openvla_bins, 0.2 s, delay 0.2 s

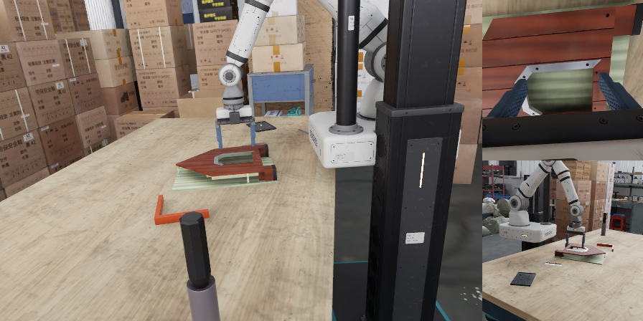R -14 -56 1160, 8 93 35, 100 -9 1, 96. Base. Camera 427, -8 -94 -34

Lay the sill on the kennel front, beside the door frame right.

131 120 142 127 111 122 222 128 128 128
